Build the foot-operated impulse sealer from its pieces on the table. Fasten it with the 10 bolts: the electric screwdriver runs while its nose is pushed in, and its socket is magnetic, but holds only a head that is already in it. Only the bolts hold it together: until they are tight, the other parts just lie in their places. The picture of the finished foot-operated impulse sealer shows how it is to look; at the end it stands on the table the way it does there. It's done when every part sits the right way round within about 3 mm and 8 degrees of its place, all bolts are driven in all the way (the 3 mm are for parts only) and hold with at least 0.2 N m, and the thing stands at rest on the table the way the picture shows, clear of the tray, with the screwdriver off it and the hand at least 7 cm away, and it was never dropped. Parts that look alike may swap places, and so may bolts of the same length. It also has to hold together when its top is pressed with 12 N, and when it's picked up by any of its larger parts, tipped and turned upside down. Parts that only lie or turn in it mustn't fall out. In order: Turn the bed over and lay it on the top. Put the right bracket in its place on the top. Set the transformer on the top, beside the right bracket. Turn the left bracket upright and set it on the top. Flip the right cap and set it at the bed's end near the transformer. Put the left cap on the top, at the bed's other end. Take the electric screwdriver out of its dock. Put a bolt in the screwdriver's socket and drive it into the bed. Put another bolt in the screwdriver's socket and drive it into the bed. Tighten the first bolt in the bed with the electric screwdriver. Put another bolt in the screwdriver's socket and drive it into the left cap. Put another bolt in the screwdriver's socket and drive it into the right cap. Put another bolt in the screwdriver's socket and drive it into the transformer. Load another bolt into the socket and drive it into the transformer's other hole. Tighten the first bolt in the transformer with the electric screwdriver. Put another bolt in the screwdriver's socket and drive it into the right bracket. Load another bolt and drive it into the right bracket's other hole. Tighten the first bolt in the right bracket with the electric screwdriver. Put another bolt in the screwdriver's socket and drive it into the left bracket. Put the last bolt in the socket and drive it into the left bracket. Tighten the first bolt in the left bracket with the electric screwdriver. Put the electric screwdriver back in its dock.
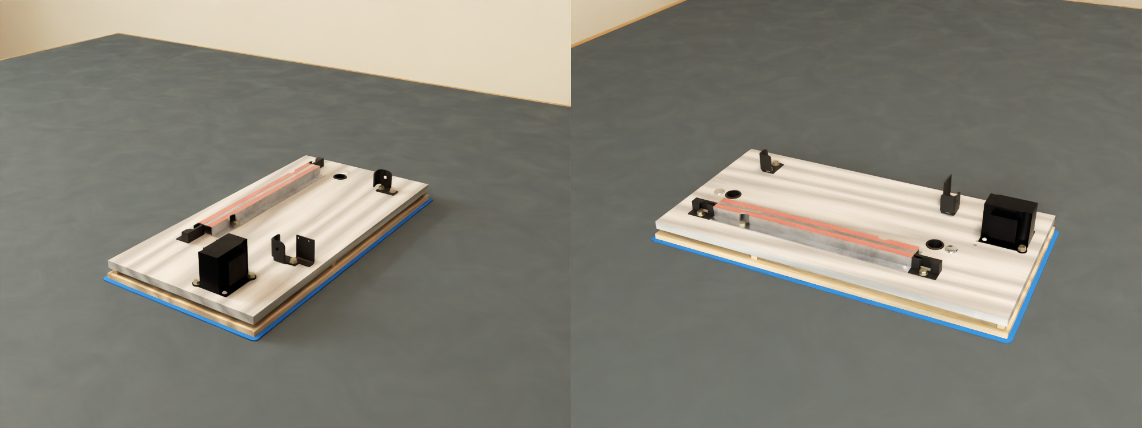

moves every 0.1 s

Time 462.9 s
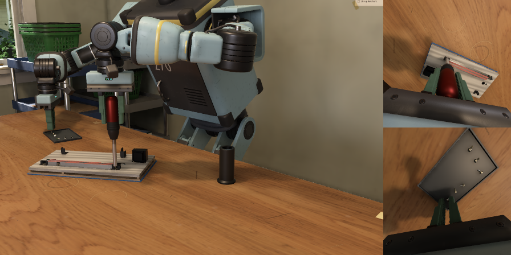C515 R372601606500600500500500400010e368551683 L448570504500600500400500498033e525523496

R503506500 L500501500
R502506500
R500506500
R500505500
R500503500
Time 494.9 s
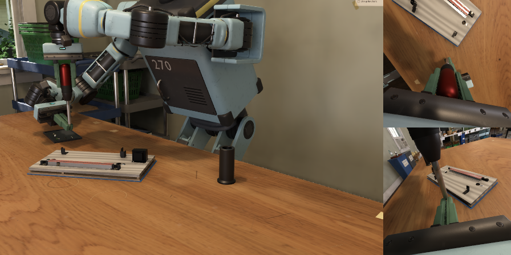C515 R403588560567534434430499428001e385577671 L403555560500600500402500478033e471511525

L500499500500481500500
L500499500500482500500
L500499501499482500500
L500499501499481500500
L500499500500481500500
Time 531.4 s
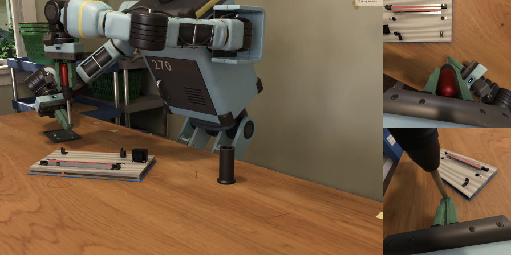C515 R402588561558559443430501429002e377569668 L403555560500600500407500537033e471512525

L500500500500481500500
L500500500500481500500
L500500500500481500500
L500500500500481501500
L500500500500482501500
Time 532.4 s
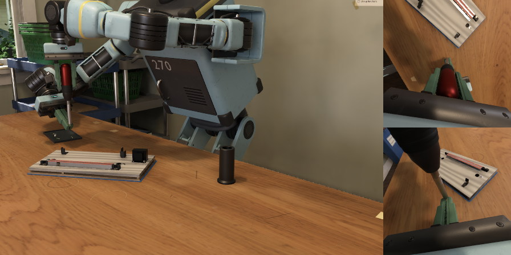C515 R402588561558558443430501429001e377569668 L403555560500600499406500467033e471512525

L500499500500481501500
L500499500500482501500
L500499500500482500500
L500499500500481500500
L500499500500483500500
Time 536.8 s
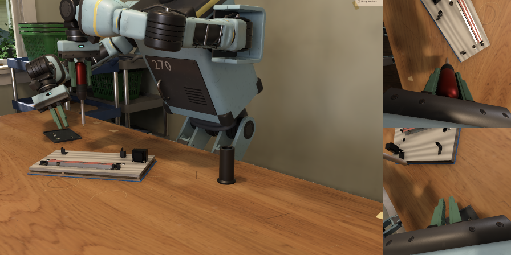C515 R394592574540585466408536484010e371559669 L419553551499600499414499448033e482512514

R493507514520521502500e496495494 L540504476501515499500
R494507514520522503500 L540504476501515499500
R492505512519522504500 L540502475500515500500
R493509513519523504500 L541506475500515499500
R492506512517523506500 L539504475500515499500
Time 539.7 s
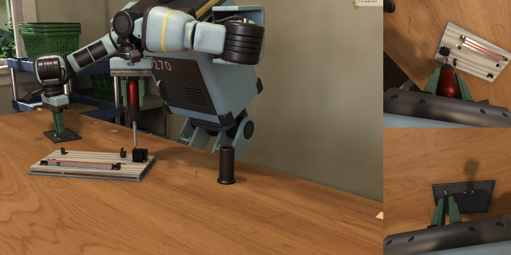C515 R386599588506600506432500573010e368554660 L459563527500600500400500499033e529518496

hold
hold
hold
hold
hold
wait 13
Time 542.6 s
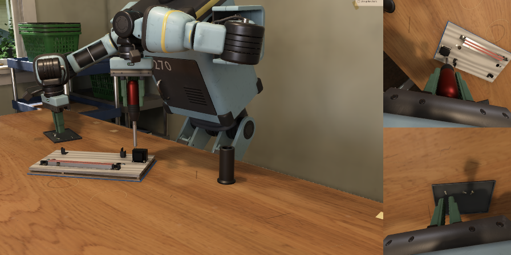C515 R386599588506600506432500573010e368554661 L459563527500600500400500499033e529519496

R500510499 L500511499
R500512499 L501512498
R500512500 L501511498
R500509500 L501507498
R500505500 L501504499
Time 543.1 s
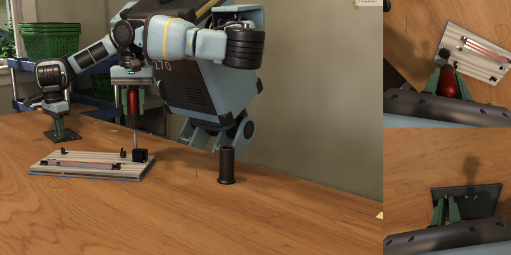C515 R386605588506600506432500573010e369556661 L459569526500600500400500499033e530521496

L500503500
L500503500
hold
hold
hold
hold
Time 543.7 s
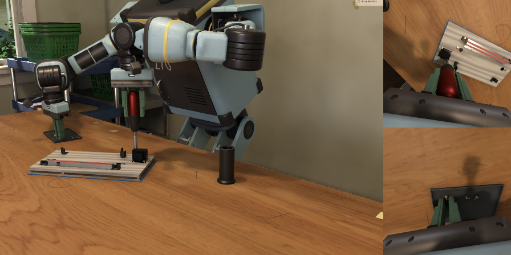C515 R386605588506600506432500573009e369556661 L459570525500600500400500499033e530522496

Le499514501
hold
R500501500
hold
hold
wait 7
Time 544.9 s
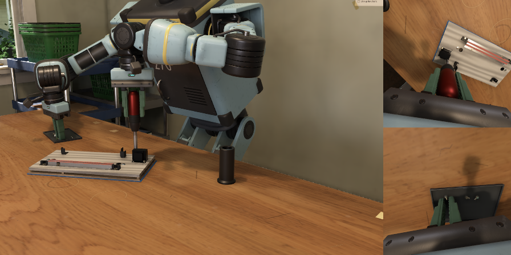C515 R386605588506600506432500573010e369556661 L459570525500600500400500499033e530526496

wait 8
R500501500500500500497 L500500500
L500502500
R500501500500500500497 L499503500
L499504500
L499505500
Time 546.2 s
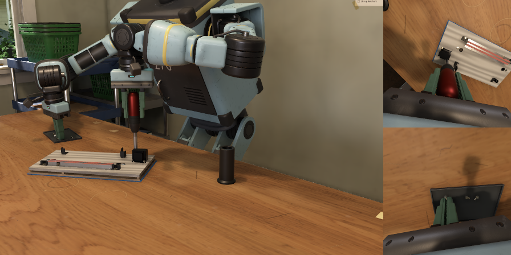C515 R386605588506600505432500573002e369556661 L459571526500600500400500499033e530526496

hold
L500503499
R500501500500500500504
L501503500
L500503500
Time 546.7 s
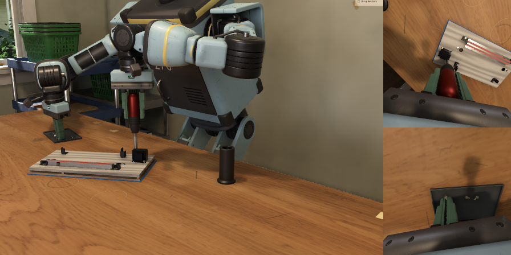C515 R386605588506600505432500573002e369556661 L459572526500600500400500499033e530526496

hold
hold
hold
hold
hold
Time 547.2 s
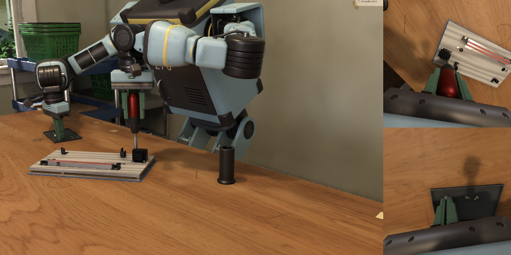C515 R386605588506600505432500573002e369557661 L459572526500600500400500499033e530526496

hold
hold
hold
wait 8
R500499500
R500490499500499499500 L500503500
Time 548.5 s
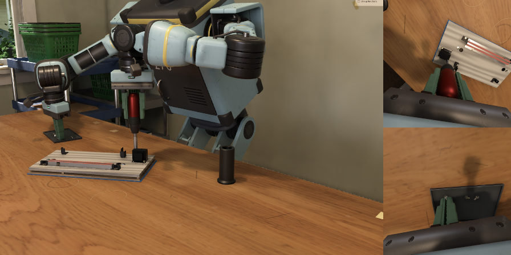C515 R386605588506600505432500573002e369556661 L459572526500600500400500499033e530526496

R501481497497496497500 L500504500
R505484492492488493500 L500505500
R508492488487481491500 L500505500
R509496486485479490500 L500505500
R509496486483479490500 L500505500
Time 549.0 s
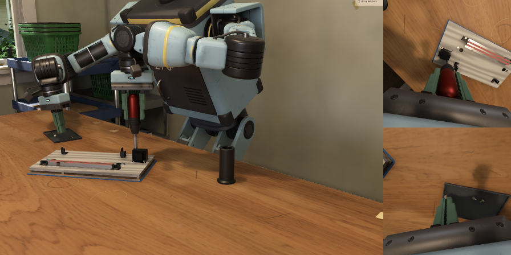C515 R389598584519598492418520553002e369555664 L459572526500600500400500499033e530527496

R508496486482479491500 L500505500
R508496486481480493500 L500505500
R508496485480480494500
R509496485480481495500 L500505500
R508494486479481496500
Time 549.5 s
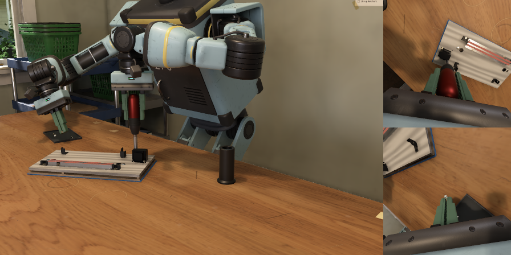C515 R393596576538587470410542507002e370558669 L459573526500600500400500499033e530527496

R508494486478482496500
R508494486477483497500
R508494486476484498500
R508494487476485499500
R508495487475486500500
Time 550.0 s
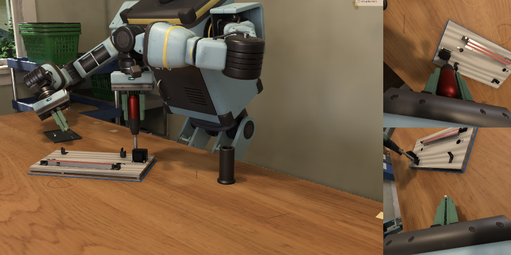C515 R398592569555568451417539461002e374564672 L459573526500600500400500499033e530527496

R508494487474487501500
R507494487474488502500
R507493487474490503500
R506494488475491503500
R505495491480493502500
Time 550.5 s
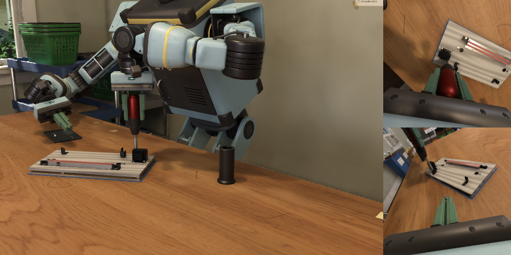C515 R402589562565542437428509432002e380572672 L459573526500600500400500498033e530527496

R504497494487496501500
R502499497494498501500
hold
R500500499500500500500
hold
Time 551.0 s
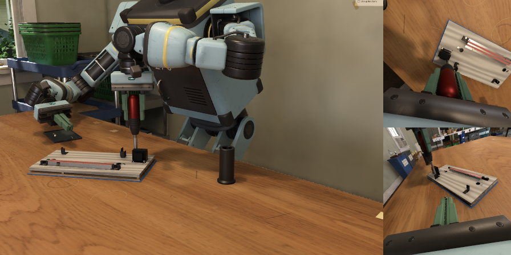C515 R403588560567535435430500428002e383575671 L459573526500600500400500499033e530527496

hold
hold
hold
hold
hold
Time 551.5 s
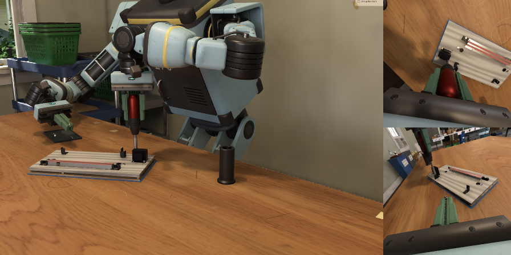C515 R403588560567535435430500428002e383575671 L459573526500600500400500499033e530527496

hold
hold
hold
hold
hold
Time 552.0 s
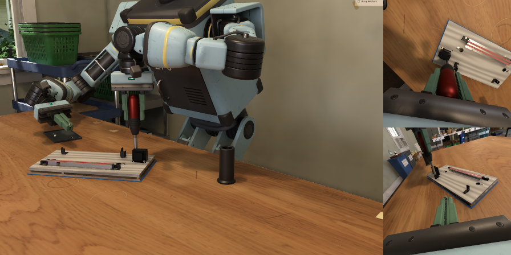C515 R403588560567535435430500428002e383575671 L459573526500600500400500499033e530527496

hold
L500503499
L500499500
L500495500
L501492500
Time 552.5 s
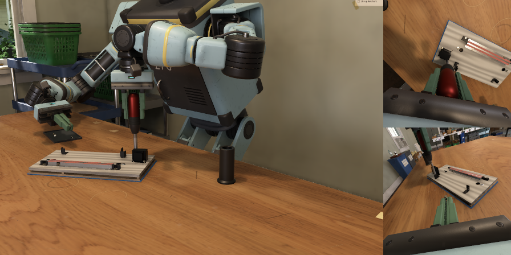C515 R403588560567535435430500428002e383575671 L459572526500600500400500499033e530527496

L501486500
L500478500
L503477495
L511483484
L518491476
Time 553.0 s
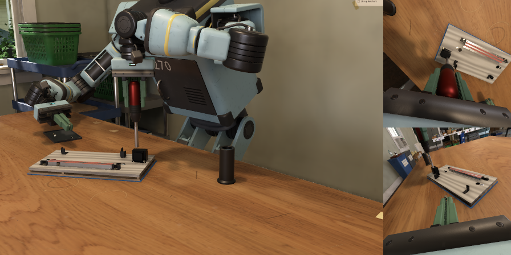C515 R403588560567535435430500428002e383575671 L461563523500600500400500499033e532523496

L517499479
L511503487
L504502494
hold
L500499500
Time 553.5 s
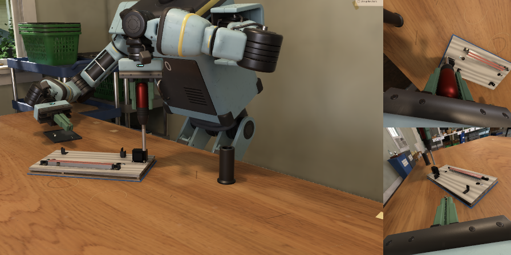C515 R403588560567535435430500428002e383575671 L466563516500600500400500499033e539523496

hold
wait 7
L500501500
L500505501
L500510501
L500512501
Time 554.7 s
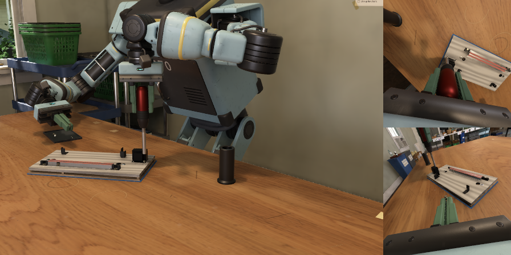C515 R403588560567535435430500428002e383575671 L466566516500600500400500499033e539524496

L500512501
L499509501
L499506502
L499503502
L500502501
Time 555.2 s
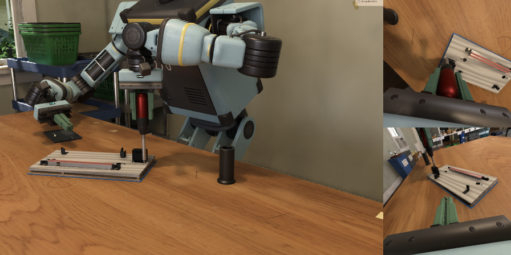C515 R403588560567535435430500428002e383575671 L466570517500600500400500499033e539526496

L500502500
L500502500
hold
hold
hold
